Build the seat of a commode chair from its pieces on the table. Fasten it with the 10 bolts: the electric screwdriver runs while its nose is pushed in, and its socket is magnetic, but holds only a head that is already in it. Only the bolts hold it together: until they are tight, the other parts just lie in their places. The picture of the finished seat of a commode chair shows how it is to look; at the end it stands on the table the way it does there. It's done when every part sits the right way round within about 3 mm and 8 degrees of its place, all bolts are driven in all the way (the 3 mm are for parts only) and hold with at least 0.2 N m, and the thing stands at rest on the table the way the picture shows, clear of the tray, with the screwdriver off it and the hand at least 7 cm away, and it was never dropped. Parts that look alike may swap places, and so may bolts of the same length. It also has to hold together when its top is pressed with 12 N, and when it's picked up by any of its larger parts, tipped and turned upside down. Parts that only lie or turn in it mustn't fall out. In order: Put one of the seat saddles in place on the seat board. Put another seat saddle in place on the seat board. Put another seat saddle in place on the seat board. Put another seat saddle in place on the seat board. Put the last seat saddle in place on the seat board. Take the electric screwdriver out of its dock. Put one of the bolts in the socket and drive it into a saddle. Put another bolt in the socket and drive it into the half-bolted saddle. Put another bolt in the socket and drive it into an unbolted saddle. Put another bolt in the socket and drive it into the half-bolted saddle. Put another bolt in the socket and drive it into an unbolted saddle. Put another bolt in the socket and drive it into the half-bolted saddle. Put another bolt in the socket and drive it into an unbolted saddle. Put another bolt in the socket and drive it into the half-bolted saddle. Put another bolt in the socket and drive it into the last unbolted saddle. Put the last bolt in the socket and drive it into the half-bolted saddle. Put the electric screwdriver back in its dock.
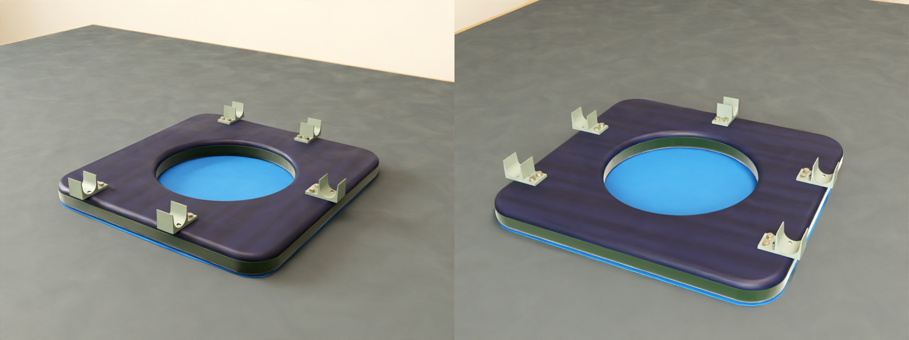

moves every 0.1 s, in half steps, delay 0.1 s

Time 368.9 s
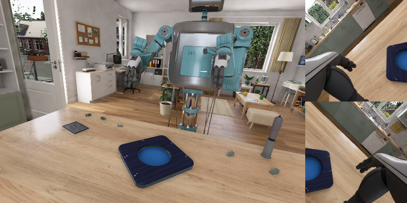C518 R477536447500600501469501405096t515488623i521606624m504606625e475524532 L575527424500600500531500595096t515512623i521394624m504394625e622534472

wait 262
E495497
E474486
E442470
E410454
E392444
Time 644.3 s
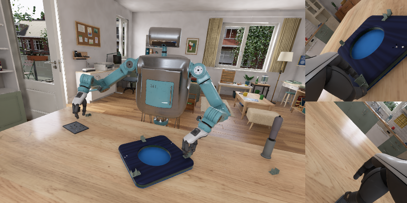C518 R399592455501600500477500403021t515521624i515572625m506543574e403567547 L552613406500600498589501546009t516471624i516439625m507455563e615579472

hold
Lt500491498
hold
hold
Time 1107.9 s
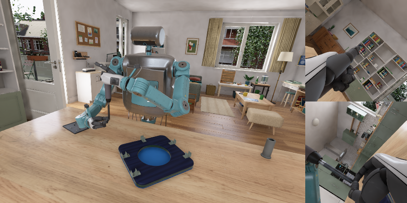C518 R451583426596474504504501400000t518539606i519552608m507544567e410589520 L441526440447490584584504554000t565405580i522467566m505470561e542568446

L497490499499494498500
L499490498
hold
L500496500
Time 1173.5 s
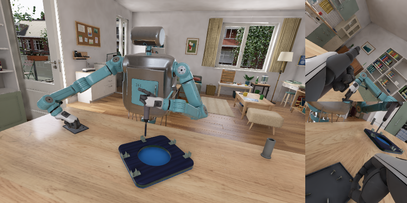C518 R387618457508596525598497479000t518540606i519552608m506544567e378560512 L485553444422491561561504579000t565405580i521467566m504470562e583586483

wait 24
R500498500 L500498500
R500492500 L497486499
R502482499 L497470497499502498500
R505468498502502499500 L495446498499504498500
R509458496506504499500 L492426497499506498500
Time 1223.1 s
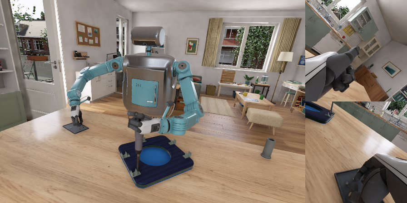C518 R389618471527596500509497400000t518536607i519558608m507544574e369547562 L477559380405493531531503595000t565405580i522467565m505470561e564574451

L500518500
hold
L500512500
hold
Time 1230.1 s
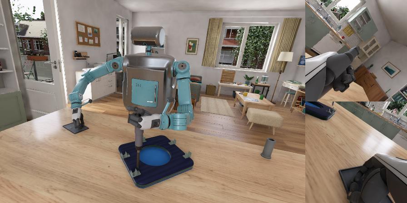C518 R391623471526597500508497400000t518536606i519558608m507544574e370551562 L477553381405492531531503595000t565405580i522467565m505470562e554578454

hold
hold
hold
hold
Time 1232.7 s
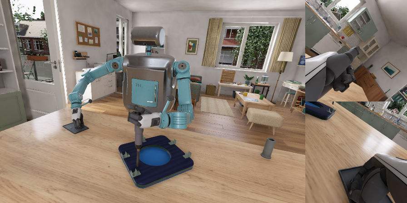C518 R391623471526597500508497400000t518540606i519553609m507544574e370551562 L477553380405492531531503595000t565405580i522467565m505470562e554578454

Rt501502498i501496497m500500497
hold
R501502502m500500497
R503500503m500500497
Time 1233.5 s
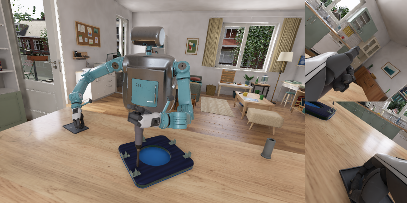C518 R391623471526597500508498400000t518540606i519552608m507544567e370551562 L477553380405492531531503595000t565405580i522467565m505470562e554578454

Rt500503499m500500497
Rm500501498
hold
hold
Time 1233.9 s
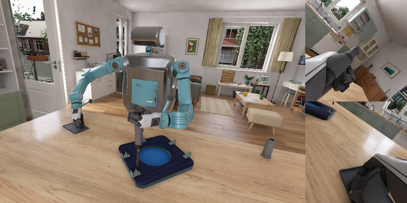C518 R391623471526597500508498400000t518540606i519552608m507545564e370551562 L477553380405492531531503595000t565405580i522467565m505470562e554578454

R500498500t500502499
R500492500
R500486500m500500501
R500480500i501497499
R500480500m500499502
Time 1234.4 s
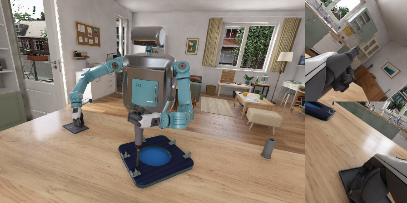C518 R391621471526597500508498400000t518540606i519552608m507545565e369549562 L477553380405492531531503595000t565405580i522467565m505470562e554578454

R500484500
R500490500t500501499
R500494500i500498498
Rt500502499
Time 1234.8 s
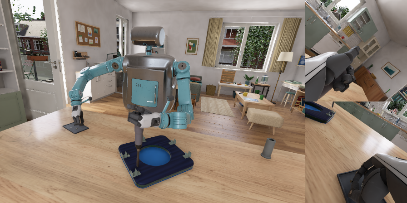C518 R391618471526597500508498400000t518539606i520552608m507544566e369547562 L477553380405492531531503595000t565405580i522467565m505470562e554578454

Rm500500501
Ri500498499
hold
hold
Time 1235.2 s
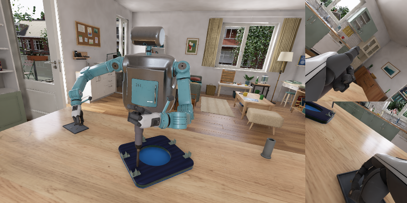C518 R391618471526597500508498400000t518539606i519552608m507544567e368547562 L477553380405492531531503595000t565405580i522467565m505470562e554578454

hold
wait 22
R500498500 L500494500499502498500
R500490500 L498484501499504498500
R500478500 L495466504499506498500
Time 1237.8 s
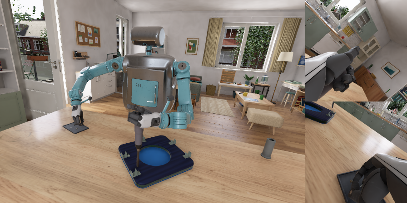C518 R391618471526597500508498400000t518539606i519552608m507544567e368546562 L477552380405492532532503595000t565405580i522467565m505470562e554577453

R504468498501500497500 L494442507499510498500
R509460492500500491500 L493424510499516498500
R517454484502500484500 L490416513501518497500
R525456478504500479500 L483420525502518499500
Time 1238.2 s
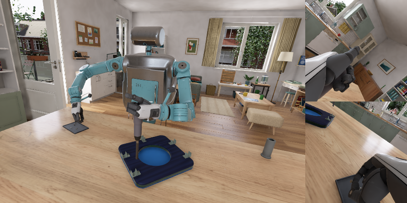C518 R393611470530595500508498400000t518539606i519552608m507544567e367542561 L476540382409492540540503592000t565405580i522467565m505470562e554571447

R532464473503500472500 L471434543500516500500
R538470468503500466500 L459456560500514500500e497498497
R541470464504500463500 L445478574499510498500
R541470464504500463500 L439494584499510498500
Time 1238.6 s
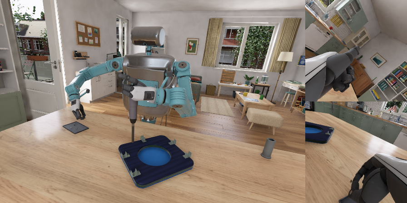C518 R401603464549587502507499400000t518539606i519552608m507544567e369551557 L469528393414492550550502587000t565405580i522467565m505470562e553570446

R541472464504500463500 L438498588500510500500
R543474464504502463500 L440498587500508500500
R545478463502502464500 L440502587500508500500
R545480463502500464500 L440504587500510500500e486514517
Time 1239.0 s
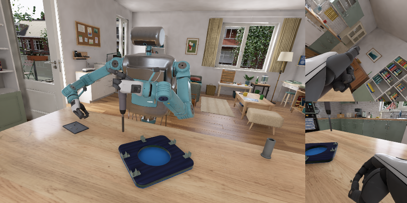C518 R410596456571571504507500400000t518539606i519552608m507544567e373561549 L456528411417492555555502584000t565405580i522467565m505470562e549575451

R543484464504500463500 L441504589499510498500e495506509
R543486464504502463500 L446494585499510498500e495498498
R543484464503502466500 L451478572499510498500e492482482
R543484464503502466500 L457454556500514500500e487462466
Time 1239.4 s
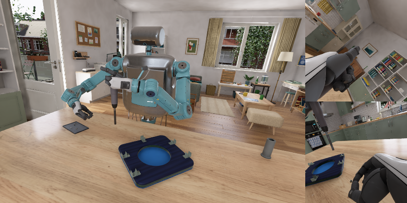C518 R420592448587550505506500400000t518539606i519552608m507544567e379570541 L444528430421492561561501579000t565405580i522467565m505470562e547574451

R543486464504502463500 L470432537500516500500e485442452
R545488463504502463500 L480418524499518498500e482432449
R547490464502502464500 L488412512499518498500e484424448
R547490464502502464500 L490422507499516498500e484430459
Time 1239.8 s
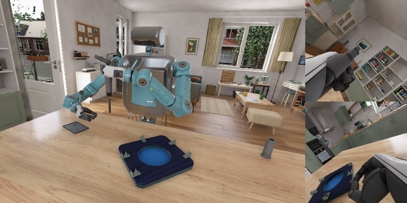C518 R430588441597525506506501400000t518539606i519552608m507544567e387578533 L438513437429491569570501572000t565405580i522467565m505470562e543561441

R547490462502502464500 L493444505499510498500e491450474
R547490462503502466500 L498466505500506500500e495470485
R548494466503502466500
R546496466503502466500t501502500 L499496498
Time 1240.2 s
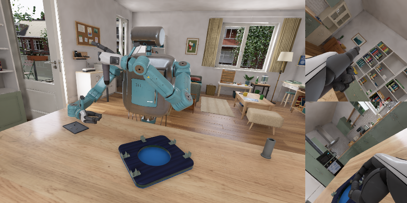C518 R440585433600500505505501400000t518539606i519552608m507544567e397584526 L437503439434491574575501566000t565405580i522467565m505470562e542554437

R542496471502502469500
R533496477502502475500 L500498500
R524498485502500484500
R516500491502500490500
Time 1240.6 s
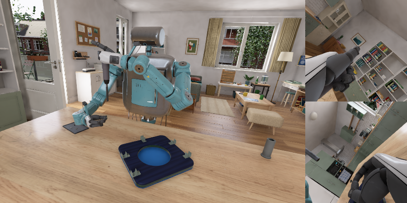C518 R448583427598479504504502400000t518540606i519552608m507544567e407588520 L437503439434491574575501567000t565405580i522467565m505470562e541554437

hold
R502500499
hold
hold
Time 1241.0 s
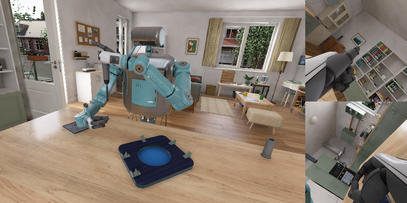C518 R450583426597476504505502400000t518540606i519552608m507544567e408588520 L437503439434491574575501567000t565405580i522467565m505470562e541554437

hold
hold
hold
hold
hold
hold
hold
hold
hold
hold
hold
hold
Rt500502499
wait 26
Ri500498499
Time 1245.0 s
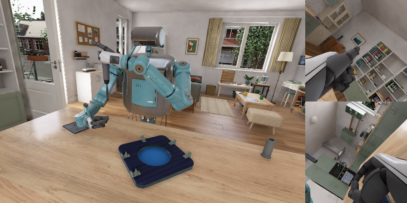C518 R450583426597476504505502400000t518540606i519552608m507544567e408588520 L437503439434491574575501567000t565405580i522467565m505470562e541554437

hold
hold
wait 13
L501502502
L503512501497506499500
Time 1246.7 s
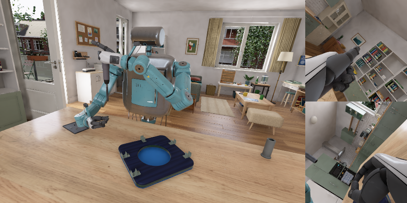C518 R450583426597476504505502400000t518540606i519552608m507544567e408588520 L437503439434491574575501567000t565405580i522467565m505470562e541554437

L504528500497512499500
L509550500500520500500
L512564501498524501500
L510564502498524501500
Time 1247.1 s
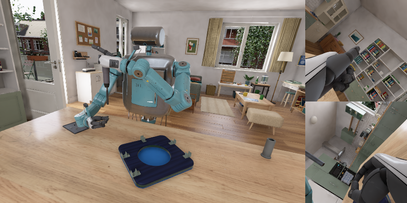C518 R450583426597476504505502400000t518540606i519552608m507544567e408588520 L439511439442491581581501559000t565405580i522467565m505470562e540560440

R500500500499500498500 L505554502498518501500
L503536501
L501518502
L501506502499502498500
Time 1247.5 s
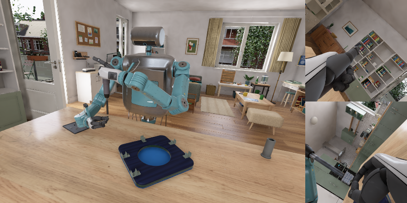C518 R450583426597475504505502400000t518540606i519552608m507544567e408588520 L440520439450490586587502550000t565405580i522467565m505470562e539564443

hold
hold
hold
hold
hold
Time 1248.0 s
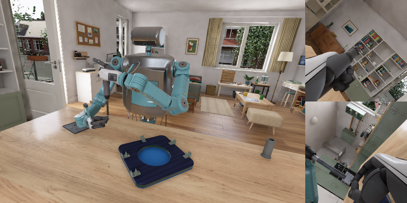C518 R450583426597475504505502400000t518540606i519552608m507544567e408588520 L440521439451491587587502549000t565405580i522467565m505470562e538564443

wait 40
L500504500
Rt499502499 L500508500
Rt499502498 L500510500
R500498500 L500508500
L500508500
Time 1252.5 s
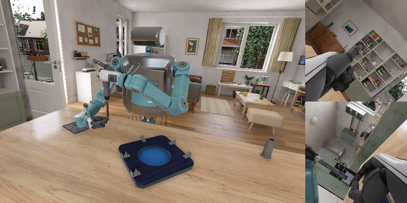C518 R450583426597475504505502400000t517540606i519552608m507544567e408588520 L440523439451491587587502549000t565405580i522467565m505470562e539565444

L500506500
L501504502
L501502502
Rt501502499 L500502500
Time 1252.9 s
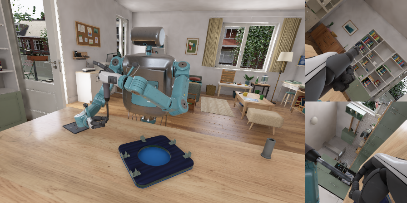C518 R450583426597475504505502400000t517540606i519552608m507544567e408588520 L440524440451491587587502549000t565405580i522467565m505470562e539565444

hold
L499500498498496501500
L499498498498492501500
L498500496497490499500
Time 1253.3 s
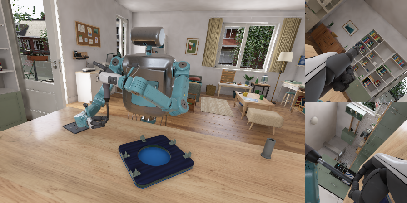C518 R450583426597475504505502400000t517539606i519552608m507544567e408588520 L440525439449491586586502551000t565405580i522467565m505470562e539566444

L498500496497490499500
L500500500498498501500
L502500505500506500500
L502500505499512498500
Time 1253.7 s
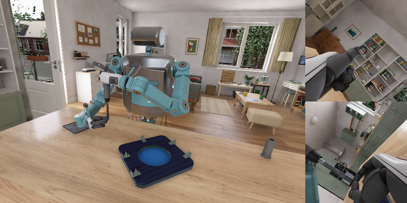C518 R450583426597475504505502400000t517539606i519552608m507544567e408588520 L440525439446491584584503554000t565405580i522467565m505470562e540567445

L502500504497512499500
L503500503498512501500
L503500503500512500500
L501500502499506498500
